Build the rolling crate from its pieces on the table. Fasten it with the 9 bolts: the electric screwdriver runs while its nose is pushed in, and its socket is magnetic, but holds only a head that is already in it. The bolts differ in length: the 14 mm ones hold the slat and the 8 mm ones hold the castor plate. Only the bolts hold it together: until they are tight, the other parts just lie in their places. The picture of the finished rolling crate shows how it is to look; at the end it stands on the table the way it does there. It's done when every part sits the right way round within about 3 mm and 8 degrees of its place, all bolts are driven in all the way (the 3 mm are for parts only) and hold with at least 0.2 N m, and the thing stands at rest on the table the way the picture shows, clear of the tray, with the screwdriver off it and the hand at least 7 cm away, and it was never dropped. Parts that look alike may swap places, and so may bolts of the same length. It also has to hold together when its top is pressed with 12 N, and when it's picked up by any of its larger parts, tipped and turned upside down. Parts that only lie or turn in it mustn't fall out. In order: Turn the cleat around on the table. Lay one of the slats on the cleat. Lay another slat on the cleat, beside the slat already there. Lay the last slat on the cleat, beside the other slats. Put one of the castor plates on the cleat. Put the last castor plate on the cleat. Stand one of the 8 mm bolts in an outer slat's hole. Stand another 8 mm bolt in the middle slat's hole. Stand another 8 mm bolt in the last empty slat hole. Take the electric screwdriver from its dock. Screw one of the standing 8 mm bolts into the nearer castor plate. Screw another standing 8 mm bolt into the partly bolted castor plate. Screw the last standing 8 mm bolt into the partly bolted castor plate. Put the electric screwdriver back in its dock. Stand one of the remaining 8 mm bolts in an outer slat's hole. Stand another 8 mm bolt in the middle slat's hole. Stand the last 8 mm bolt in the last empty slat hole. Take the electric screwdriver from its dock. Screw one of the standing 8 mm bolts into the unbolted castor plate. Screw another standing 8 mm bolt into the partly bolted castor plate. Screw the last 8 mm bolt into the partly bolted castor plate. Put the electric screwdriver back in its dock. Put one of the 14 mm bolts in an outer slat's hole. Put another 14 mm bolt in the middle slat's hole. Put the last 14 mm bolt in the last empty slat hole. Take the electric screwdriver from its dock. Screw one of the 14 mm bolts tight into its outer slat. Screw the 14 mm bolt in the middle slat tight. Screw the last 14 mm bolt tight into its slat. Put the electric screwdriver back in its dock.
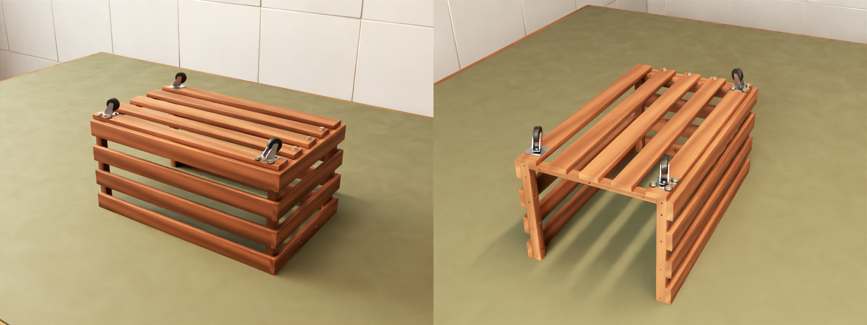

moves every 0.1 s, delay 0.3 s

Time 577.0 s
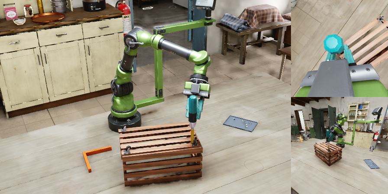C527 R537681548479580444406500534029e484623621

hold
R500504500
hold
R500504501
R500504501
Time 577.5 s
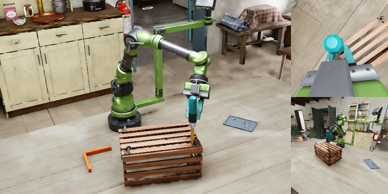C527 R537681548480580444406500534029e484623621

hold
hold
R500504500
R500505500
hold
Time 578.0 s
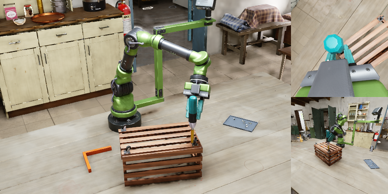C527 R537681548479580443406500534029e484623621

R500505500
hold
R501505500
hold
hold
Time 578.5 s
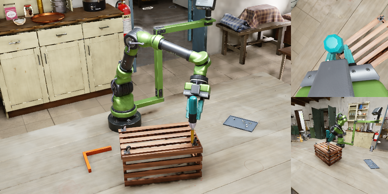C527 R537681548479580444406500534029e484623621

R500504500
hold
hold
R500505500
hold
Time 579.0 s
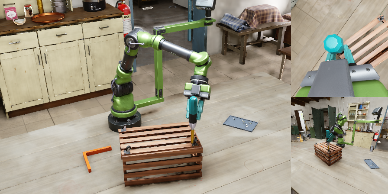C527 R537681548479580444406500534029e484623620

hold
hold
hold
hold
hold
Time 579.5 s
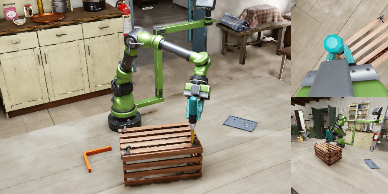C527 R537682548479580444406500534029e484623620

hold
hold
hold
hold
hold
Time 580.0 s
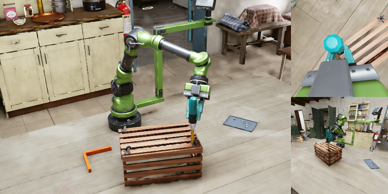C527 R537682548479580444406500534029e484623621

hold
hold
hold
hold
hold
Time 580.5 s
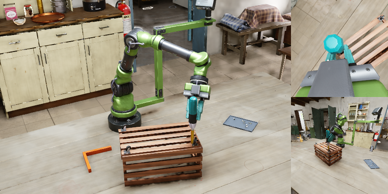C527 R537682548479580444406500534029e484623620

hold
hold
R500501500
R500499500500500500500
R500499500500498500500
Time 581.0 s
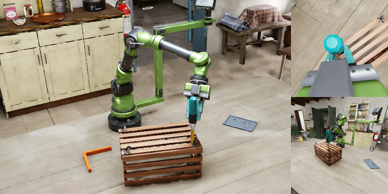C527 R537682548479580444406500534029e484623620

R500499500500497500500
hold
R500498500
hold
R500497500
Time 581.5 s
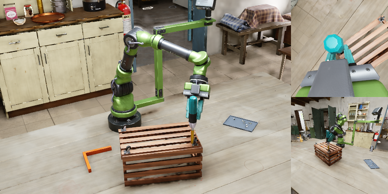C527 R537681548481580443405500532029e483623621

hold
R500497500
R500496500
hold
hold
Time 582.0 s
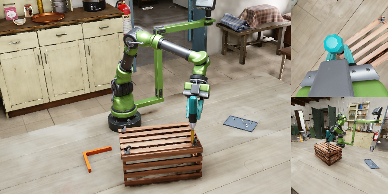C527 R537681548481580443405500532029e483623621

R501498500
R501497500
R500497500
hold
hold
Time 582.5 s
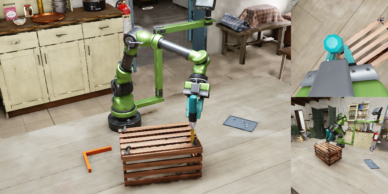C527 R538680547481580443405500532029e483623621

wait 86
R500498500
R500495501
R500491501
R500488501
R501484501500499500500
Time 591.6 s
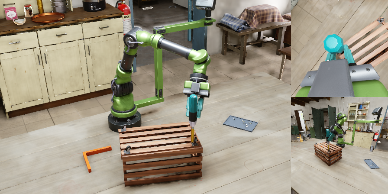C527 R537679547481580443405500532029e483623621

R502481502
R507483506499495500500
R513488513499489500500
R521493522499483500500
R527498530499477500500
